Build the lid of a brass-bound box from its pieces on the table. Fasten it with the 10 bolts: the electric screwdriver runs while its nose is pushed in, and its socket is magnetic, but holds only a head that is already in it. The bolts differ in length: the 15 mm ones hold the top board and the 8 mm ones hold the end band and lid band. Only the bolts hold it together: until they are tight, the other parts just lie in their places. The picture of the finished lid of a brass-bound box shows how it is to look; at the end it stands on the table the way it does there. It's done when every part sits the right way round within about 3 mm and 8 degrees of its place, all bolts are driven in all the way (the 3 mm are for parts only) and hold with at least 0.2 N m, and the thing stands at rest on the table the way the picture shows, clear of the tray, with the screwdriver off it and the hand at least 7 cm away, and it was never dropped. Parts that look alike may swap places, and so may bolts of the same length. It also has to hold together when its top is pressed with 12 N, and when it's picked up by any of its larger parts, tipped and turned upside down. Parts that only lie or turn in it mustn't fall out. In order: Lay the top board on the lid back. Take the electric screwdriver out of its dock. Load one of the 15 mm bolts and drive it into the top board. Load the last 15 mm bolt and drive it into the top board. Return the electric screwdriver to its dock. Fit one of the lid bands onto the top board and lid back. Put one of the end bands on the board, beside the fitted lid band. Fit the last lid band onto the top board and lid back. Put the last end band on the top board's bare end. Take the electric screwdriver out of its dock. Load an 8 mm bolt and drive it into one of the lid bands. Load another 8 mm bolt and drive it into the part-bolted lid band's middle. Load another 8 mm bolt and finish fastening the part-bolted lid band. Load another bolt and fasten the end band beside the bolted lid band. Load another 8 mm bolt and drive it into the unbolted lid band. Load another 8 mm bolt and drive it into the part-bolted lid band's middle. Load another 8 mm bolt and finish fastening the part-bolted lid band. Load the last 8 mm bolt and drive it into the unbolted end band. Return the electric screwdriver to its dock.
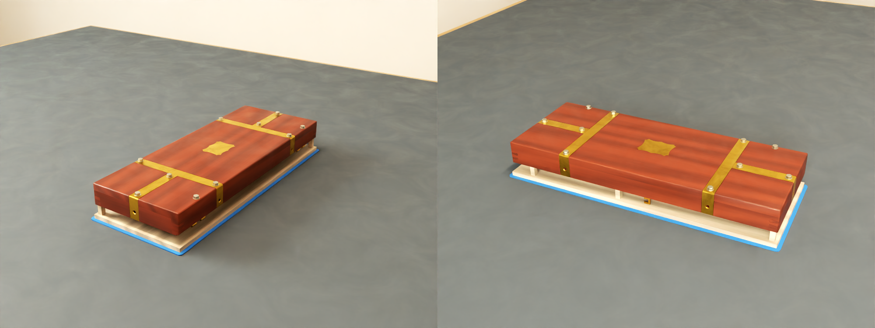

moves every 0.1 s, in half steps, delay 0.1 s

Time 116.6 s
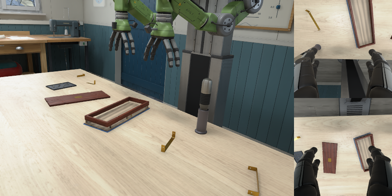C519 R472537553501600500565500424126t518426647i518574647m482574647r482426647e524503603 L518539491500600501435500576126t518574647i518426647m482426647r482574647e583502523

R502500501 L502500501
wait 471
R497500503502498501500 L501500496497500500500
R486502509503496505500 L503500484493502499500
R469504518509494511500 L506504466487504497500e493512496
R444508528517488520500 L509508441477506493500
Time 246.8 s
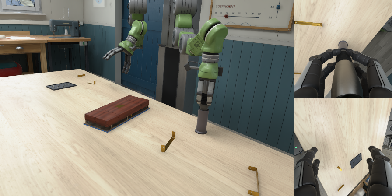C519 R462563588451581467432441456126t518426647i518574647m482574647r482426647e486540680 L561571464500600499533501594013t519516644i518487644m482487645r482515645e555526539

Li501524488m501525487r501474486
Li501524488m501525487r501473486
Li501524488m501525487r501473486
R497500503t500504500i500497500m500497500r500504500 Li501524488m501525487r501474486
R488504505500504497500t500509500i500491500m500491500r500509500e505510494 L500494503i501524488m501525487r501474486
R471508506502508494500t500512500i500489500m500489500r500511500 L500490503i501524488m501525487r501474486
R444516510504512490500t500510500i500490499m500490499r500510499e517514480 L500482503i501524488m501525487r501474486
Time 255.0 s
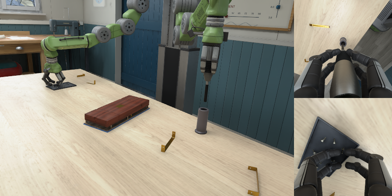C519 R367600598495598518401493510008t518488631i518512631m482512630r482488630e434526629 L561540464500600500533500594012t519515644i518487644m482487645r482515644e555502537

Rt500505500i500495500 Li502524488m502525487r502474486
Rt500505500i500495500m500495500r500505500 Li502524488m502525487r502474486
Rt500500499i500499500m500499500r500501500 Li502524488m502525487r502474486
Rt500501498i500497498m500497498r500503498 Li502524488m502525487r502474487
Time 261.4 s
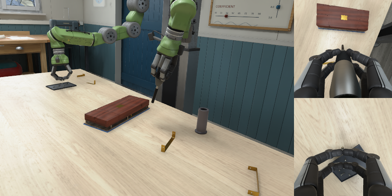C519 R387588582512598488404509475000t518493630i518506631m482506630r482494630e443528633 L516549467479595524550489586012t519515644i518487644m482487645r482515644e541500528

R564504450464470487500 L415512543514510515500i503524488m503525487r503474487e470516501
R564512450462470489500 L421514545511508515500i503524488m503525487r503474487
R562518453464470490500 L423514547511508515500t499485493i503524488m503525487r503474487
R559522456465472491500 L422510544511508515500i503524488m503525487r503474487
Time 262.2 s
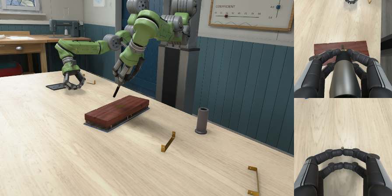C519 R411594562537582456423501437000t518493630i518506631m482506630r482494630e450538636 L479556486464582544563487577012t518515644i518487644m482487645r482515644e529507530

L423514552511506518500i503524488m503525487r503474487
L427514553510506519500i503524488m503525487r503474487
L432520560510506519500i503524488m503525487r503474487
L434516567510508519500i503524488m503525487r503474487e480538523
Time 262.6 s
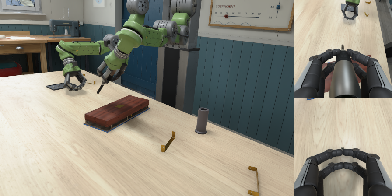C519 R412595562538581455424500436000t518493630i518506631m482506630r482494630e451538636 L462560496456574552568490572012t518515644i518487644m482487645r482515644e524513533

L439516574511508520500i503524488m503525487r503474486
R502498501 L445518579511508520500i503524488m503525487r503474486
L453516581511508520500i503524488m503525487r503474487
L462516581511508520500i503524488m503525487r503474487
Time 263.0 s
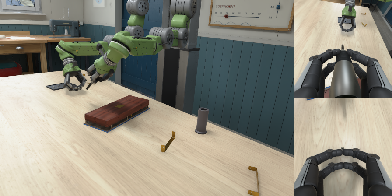C519 R412595561538581454423500436000t518493630i518506631m482506630r482494630e451539636 L448564512450562560574494567012t518515644i518487644m482487645r482515644e520521539

L472512569511506518500i503524488m503525487r503474487
L484510549508504512500i503524488m503525487r503474486
L492506528505502507500i503523488m503525487r503474486
Li503523488m503525487r503474486
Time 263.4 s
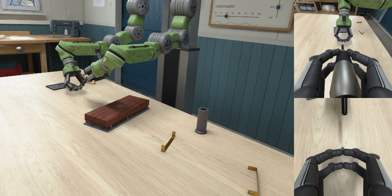C519 R412595561538580454423500436000t518493630i518506631m482506630r482494630e450539636 L441567526446551567577498564012t518515644i518487644m482487645r482515644e520527546

Li503523488m503525487r503474487
L503496503i503524488m503525487r503474487
Li503524488m503525487r503474486
Li503523488m503525487r503474486
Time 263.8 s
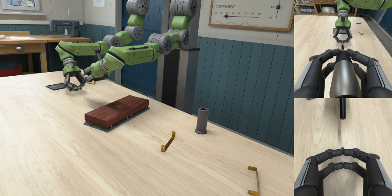C519 R412595561538581455423500436000t518493630i518506631m482506630r482494630e450539636 L441568528446550568577498563012t518515644i518487644m482487645r482515644e520528547

Li503523488m503525487r503474486
Li503523488m503525487r503474486
Li503523488m503525487r503474487
Li503523488m503525487r503474487
Li503523488m503525487r503474486
Li503523488m503525487r503474486
Li503523488m503525487r503474486
Li503523488m503525487r503474486
Li503523488m503525487r503474486
Li503523488m503525487r503474486
Li503523488m503525487r503474486
Li503523488m503525487r503474486
Li503523488m503526487r503474486
Li503523488m503526487r503474486
Li503523488m503525486r503474486
Li503523488m503525486r503474486
Li503523488m503525487r503474486
Rt500503498 L496496507492506503500i503523488m503525487r503474486
L491494516482512508500i503523488m503525487r503474486
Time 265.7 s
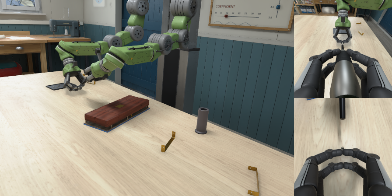C519 R412595561538581455423500436000t518493630i518506631m482506630r482494630e450539636 L441568528446550568577498563012t518515644i518487644m482487645r482515644e520528547

L486494522473520513500i503523488m503525487r503474486
L482492527464524517500i503523488m503525487r503474486
L479492530463526518500i503523488m503525487r503474486
Rt500502499 L479492530463526518500i503523488m503525487r503474486
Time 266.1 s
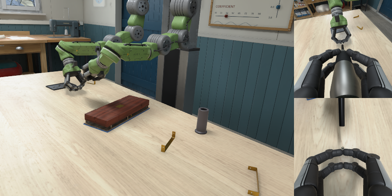C519 R412595561538581455423500436000t518493630i518506631m482506630r482494630e450539636 L438567532450558564584517551012t518515644i518487644m482487645r482515644e519529550

L482498527473520513500i503523488m503525487r503474486
L485506524485510508500i503523488m503525487r503474486
L489510519i503523488m503525487r503474486
L491510513i503523488m503525487r503474486
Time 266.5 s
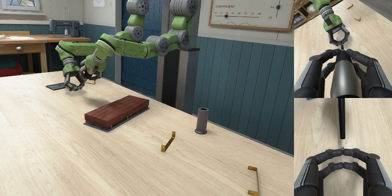C519 R412595561538580454423500436000t518493630i518506631m482506630r482494630e450539636 L433568537452565559588534533012t518515644i518487644m482487645r482515644e517531555

L495504509500500500500i503523488m503525487r503474486
R502496501 L498500506i503523488m503525487r503474486
Li503523488m503525487r503474486
Li503523488m503525487r503474486
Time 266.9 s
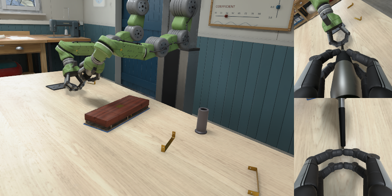C519 R412595561538581454423500436000t518493630i518506631m482506630r482494630e450539636 L431570539452565559588534533012t518515644i518487644m482487645r482515644e517532556

Li503523488m503525487r503474486
Li503523488m503525487r503474486
Li503523488m503525487r503474486
Li503523488m503525487r503474486
Li503523488m503525487r503474486
Li503523488m503525487r503474486
Li503523488m503525487r503474486
Li503523488m503525487r503474486
Li503523488m503525487r503474486
Li503523488m503525487r503474486
Li503523488m503525487r503474486
Li503523488m503525487r503474486
Li503523488m503525487r503474486
Li503523489m503525487r503474486
L503498503i503523489m503525487r503474486
L505500504i503523488m503525487r503474486
L503500505i503523488m503525487r503474486
L500500503i503523489m503525487r503474486
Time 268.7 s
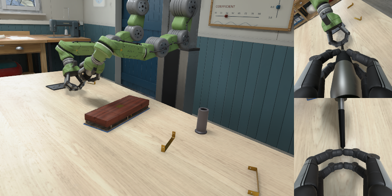C519 R412595561538581454423500436000t518493630i518506631m482506630r482494630e450538636 L432570539452565559588534533012t518515644i518487644m482487645r482515644e517533556

L500498503i503523489m503525487r503474486
L500498503i503523489m503525487r503474486
L500498503501498498500i503523489m503525487r503474486
L502498501504494495500i503523488m503525487r503474486
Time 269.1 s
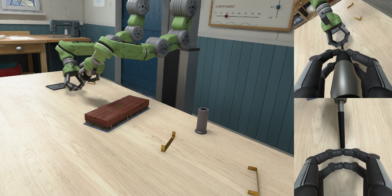C519 R412595561538581454423500436000t518493630i518506631m482506630r482494630e450538636 L431571540452565559588534533012t518515644i518487644m482487645r482515644e517533556

L502498501505494494500i503523488m503525487r503474486
L500498503i503523488m503525487r503474486
L500498503497502503500i503523488m503525487r503474486
L502500504491510511500i503523488m503525487r503474486
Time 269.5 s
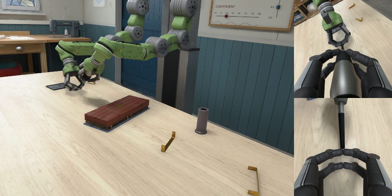C519 R412595561538581454423500436000t518493630i518507631m482506630r482494630e450538636 L431571540452565559588531537012t518515644i518487644m482487645r482515644e517532556

R503500503 L502500504488516514500i503523488m503525487r503474486
L503498503491514511500i503523488m503525487r503474486
R502498501 L503496503496504505500i503523488m503525487r503474486
L503498503505492494500i503523488m503525487r503474486
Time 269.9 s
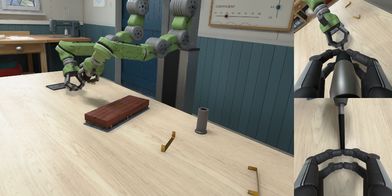C519 R412595562538580454423500436000t518493630i518507631m482506630r482494630e451539636 L431572540453565559588540527012t518515644i518487644m482487645r482515644e517533556

L502498501509488489500i503523488m503525487r503474486
Li503523488m503525487r503474486
Li503523488m503525487r503474486
L500498503i503523488m503525487r503474486
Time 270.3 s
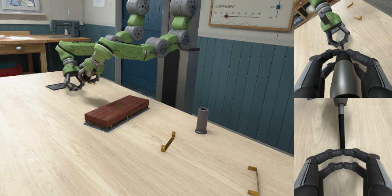C519 R412595562538580454423500436000t518493630i518507631m482506630r482494630e450539636 L431572540452565559588535533012t518515644i518487644m482487645r482515644e517533556

Li503523488m503525487r503474486
Li503523488m503525487r503474486
Li503523488m503525487r503474486
Li503523488m503525487r503474486
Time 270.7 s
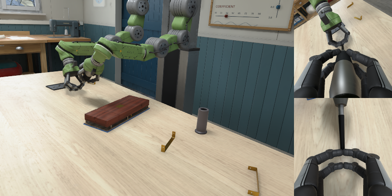C519 R412595562538580454423500436000t518494630i518506630m482506630r482494630e450539636 L431572540452565559588535533012t518515644i518487644m482487645r482514644e517533556

Li503523488m503525487r503474486
Li503523488m503525487r503474486
Li503523488m503525487r503474486
Li503523488m503525487r503474486
Li503523488m503525487r503474486
Li503523488m503525487r503474486
Li503523488m503525487r503474486
Li503523488m503525487r503474486
Li503523488m503525487r503474486
Li503523488m503525487r503474486
Li503523488m503525487r503474486
Li503523488m503525487r503474486
Li503523488m503525487r503474486
Li503523488m503525487r503474486
L503496500i503523488m503525487r503474486
L504494498i503523488m503525487r503474486
L505492497i503523488m503525487r503474486
L508488494i503523488m503525487r503474486
L511484491i503523488m503525487r503474486
